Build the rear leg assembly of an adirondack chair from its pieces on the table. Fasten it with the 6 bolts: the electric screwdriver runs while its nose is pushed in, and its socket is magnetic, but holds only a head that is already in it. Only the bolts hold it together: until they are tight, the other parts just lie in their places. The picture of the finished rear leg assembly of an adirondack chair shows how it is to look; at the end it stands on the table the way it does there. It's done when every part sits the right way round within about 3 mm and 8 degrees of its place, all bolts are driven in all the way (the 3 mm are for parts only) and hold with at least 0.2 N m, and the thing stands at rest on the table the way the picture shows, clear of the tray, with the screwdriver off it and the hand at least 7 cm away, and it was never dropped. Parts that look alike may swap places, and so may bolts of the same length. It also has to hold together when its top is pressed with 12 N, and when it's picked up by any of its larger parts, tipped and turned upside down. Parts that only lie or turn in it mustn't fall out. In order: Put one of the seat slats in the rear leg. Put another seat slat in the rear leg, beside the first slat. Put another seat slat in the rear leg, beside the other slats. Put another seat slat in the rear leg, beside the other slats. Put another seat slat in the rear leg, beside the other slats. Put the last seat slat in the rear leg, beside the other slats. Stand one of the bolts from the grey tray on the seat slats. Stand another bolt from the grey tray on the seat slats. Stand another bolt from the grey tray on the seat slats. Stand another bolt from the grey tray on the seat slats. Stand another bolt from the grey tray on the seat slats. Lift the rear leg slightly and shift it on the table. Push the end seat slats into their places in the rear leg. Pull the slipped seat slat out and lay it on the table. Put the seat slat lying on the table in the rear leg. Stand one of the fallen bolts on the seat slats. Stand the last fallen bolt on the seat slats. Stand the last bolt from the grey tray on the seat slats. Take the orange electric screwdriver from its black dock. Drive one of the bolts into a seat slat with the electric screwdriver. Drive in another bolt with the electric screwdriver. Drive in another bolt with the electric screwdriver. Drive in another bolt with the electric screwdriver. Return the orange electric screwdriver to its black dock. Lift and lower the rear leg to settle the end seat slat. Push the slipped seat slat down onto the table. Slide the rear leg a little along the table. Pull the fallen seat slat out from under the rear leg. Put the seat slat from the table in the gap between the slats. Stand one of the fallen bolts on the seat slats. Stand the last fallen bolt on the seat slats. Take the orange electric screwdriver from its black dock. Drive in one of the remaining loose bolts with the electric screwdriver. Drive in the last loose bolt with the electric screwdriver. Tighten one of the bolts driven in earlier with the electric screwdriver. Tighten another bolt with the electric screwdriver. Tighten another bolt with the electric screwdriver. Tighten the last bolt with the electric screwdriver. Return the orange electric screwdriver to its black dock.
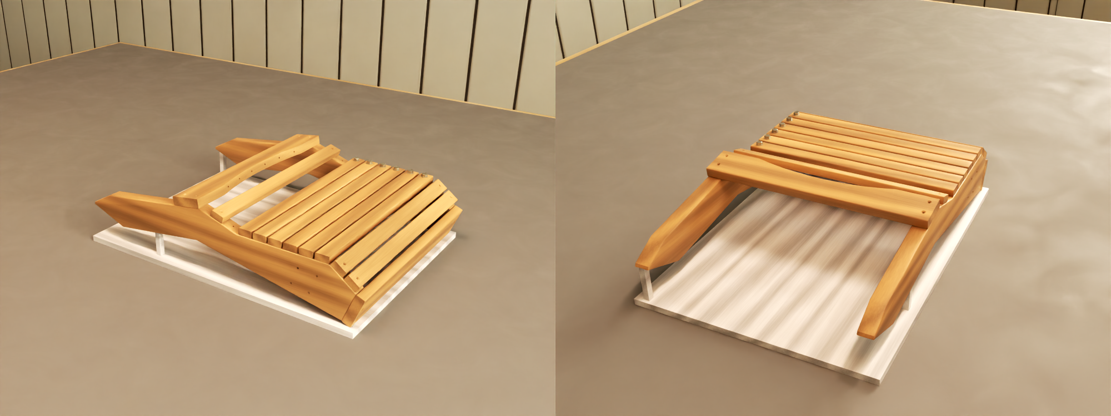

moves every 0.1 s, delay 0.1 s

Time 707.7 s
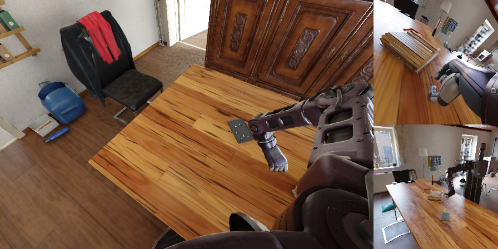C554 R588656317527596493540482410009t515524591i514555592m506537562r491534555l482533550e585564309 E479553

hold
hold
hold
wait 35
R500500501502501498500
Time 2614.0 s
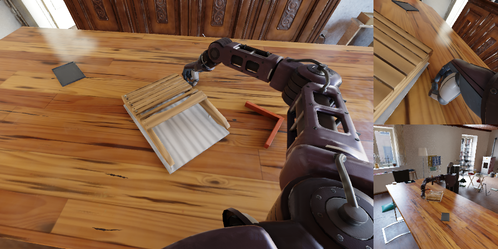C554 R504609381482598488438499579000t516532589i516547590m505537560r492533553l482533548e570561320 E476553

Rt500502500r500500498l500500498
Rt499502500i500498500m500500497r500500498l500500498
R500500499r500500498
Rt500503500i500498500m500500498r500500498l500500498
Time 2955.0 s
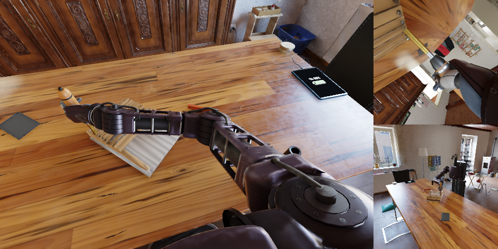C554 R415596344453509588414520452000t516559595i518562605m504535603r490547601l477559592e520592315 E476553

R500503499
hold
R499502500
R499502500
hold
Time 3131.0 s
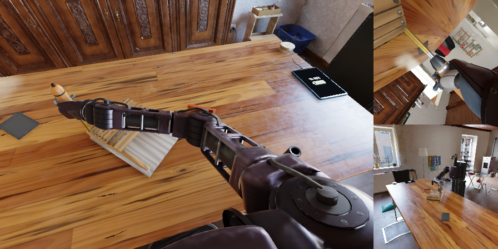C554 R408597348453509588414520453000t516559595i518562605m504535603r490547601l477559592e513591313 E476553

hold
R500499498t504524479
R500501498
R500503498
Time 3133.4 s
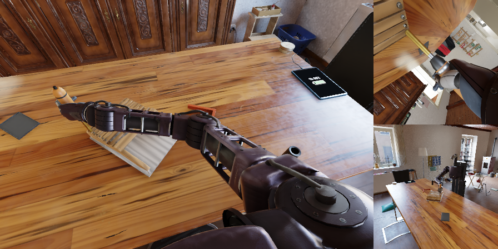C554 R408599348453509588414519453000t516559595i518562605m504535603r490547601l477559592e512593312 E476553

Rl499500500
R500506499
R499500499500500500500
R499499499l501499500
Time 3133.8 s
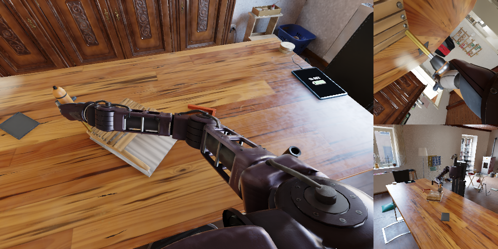C554 R408599348453509588414519452000t516559595i518562605m504535603r490547601l477559592e513593312 E476553

hold
hold
hold
hold
hold
hold
hold
Rt504524479
hold
hold
hold
hold
hold
Rt505525478
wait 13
Rt504525477
hold
hold
hold
Rt504524478
Rl501500500
hold
hold
hold
hold
hold
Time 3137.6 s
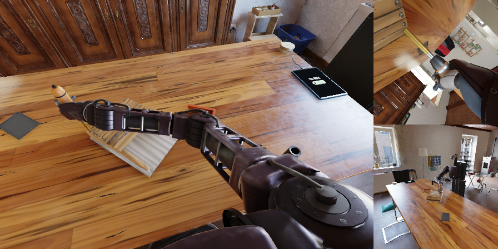C554 R408598348453509588414519452000t516559595i518562605m504535603r490547601l478558592e513592312 E476553

hold
hold
hold
hold
hold
hold
hold
hold
hold
Rl499500500
hold
Rt505524479
Rl501499500
hold
hold
hold
hold
Rt504525478
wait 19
Rt505525477
hold
hold
R500501499
R500500498t504524478
R500499498
R499498498
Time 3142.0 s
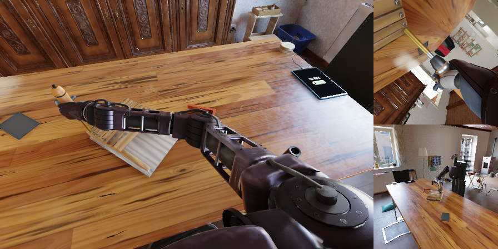C554 R408598348453509588414519452000t516559595i518562605m504535603r490547601l477558592e513592313 E476553

R499497499
R499496499
R500495498
R500495498
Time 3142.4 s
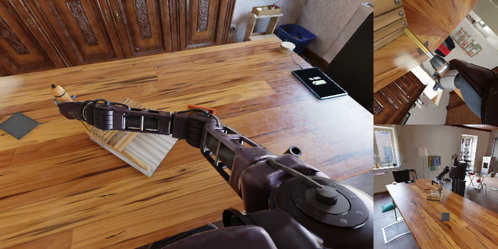C554 R408597348453508588414520452000t516559595i518562605m504535603r490547601l477558592e513592312 E476553

hold
R500498499
hold
hold
hold
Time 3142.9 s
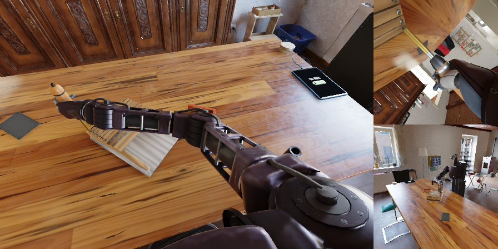C554 R408596348453508588414519452000t516559595i518562605m504535603r490547601l477558592e513591313 E476553

hold
hold
Rt504524479
hold
hold
hold
Rt504525478
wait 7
R500498499
R501497498
R503495497
R506493495
R511493493
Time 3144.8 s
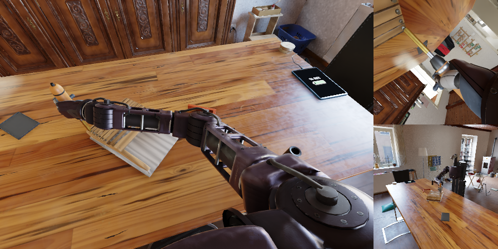C554 R409596348453508588414519452000t516558595i518562605m504535603r490547601l477558592e513591313 E476553

R516495490
R520497488
R521498487
R520498487
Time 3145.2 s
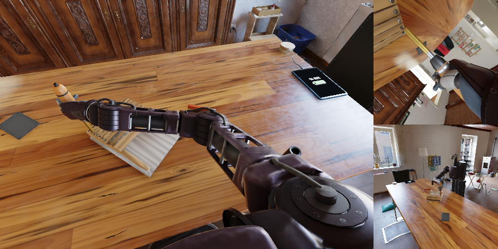C554 R414594344453508588414519452000t516558595i518562605m504535603r490547601l477558592e519592314 E476553

R518499489
R515499491
R512500492500500499500
R509500493
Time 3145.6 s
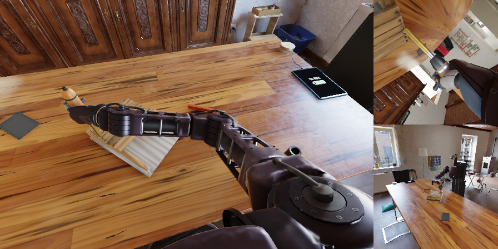C554 R422594341453508588414519452000t516558595i518562605m504535603r490547601l477558592e526595314 E476553

R509501493
R507500494t505525477
R505500496
hold
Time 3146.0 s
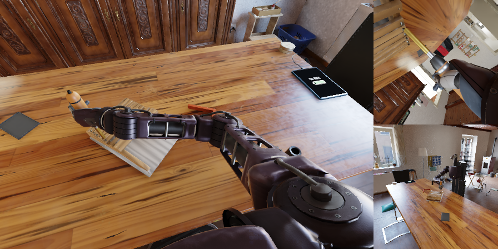C554 R425594338453508588414520452000t516558595i518562605m504535603r490547601l477558592e529596314 E476553

hold
Rt504524478
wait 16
Rt504524479
hold
hold
hold
Rt504525478
hold
hold
hold
hold
hold
hold
hold
Rm500494497
hold
hold
Rl501500500
hold
hold
hold
hold
hold
hold
hold
hold
hold
Rl499500500
hold
hold
Rl501499500
hold
hold
Rt505525477
hold
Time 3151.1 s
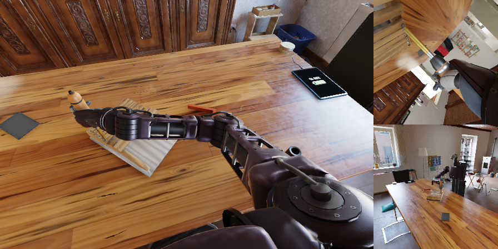C554 R426594338453509588414520452000t516559595i518562605m504534602r490547601l477557592e530596314 E476553

hold
hold
Rt504524478
hold
Rm500494496
hold
hold
Rm500495498
hold
hold
Rm500494497
hold
hold
hold
hold
hold
Rl499500500
hold
hold
Rt504524479l501499500
hold
hold
hold
hold
hold
hold
hold
hold
hold
hold
Rm500493496
hold
hold
Rm500494497
Rt504525478
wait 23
Rt504525477
hold
hold
Rt504524478
hold
hold
hold
hold
hold
hold
Rl499500500
hold
Rt504524479
Rl501499500
hold
hold
hold
hold
hold
R499499498t504525478
R499500497
R499502497
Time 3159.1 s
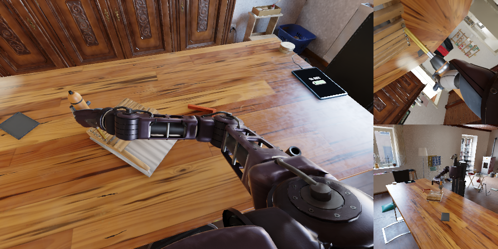C554 R426594338453508588414520452000t516558595i518562605m504535603r490547601l477556592e529596314 E476553

R499503497
R499503498
R499502498
R500502499
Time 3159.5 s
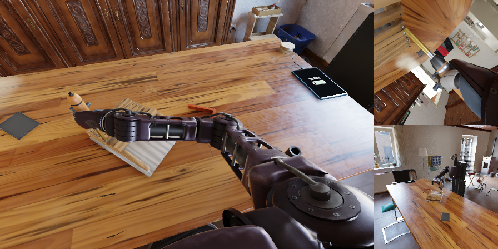C554 R426595338453509588414520452000t516558595i518562605m504535603r490547601l477556592e529597313 E476553

hold
R500501499
R500501498
hold
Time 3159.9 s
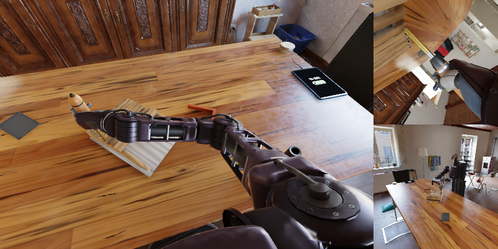C554 R426596338453508588414520452000t516558595i518562605m504535603r490547601l477556592e529597313 E476553

R500500498
R499500499
hold
hold
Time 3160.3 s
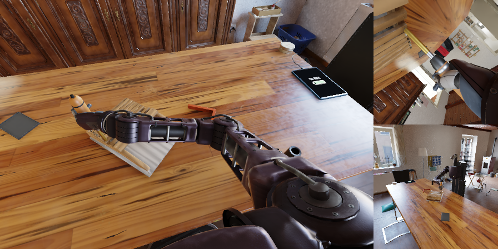C554 R426597338453508588414520452000t516558595i518562605m504535603r490547601l477556592e529598313 E476553

hold
hold
hold
R500501498
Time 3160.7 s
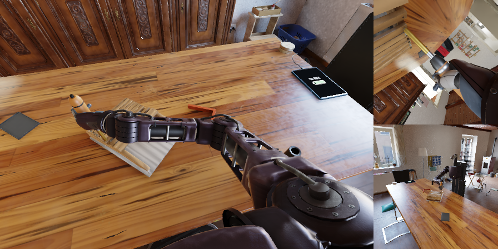C554 R425597338453509588414520452000t516558595i518562605m504535603r490547601l477556592e529597313 E476553

R500502498
R500503499
R499504499t504525477
R499504499
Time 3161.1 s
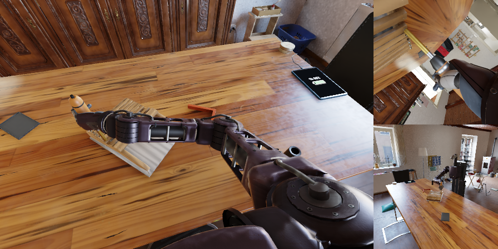C554 R425597338453509588414520452000t516558595i518562605m504535603r490547601l477556592e529598313 E476553

hold
R500504499t504524478
R500504499500501500500
hold
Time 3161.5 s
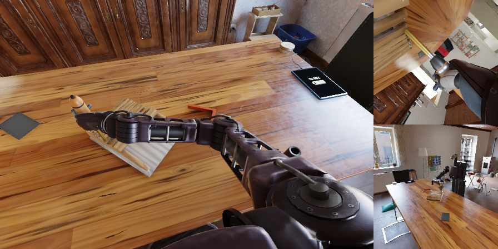C554 R425597338453509588414520452000t516559595i518562605m504535603r490547601l477556592e529598313 E476553

R499504499
Rm500493496
hold
R499504499
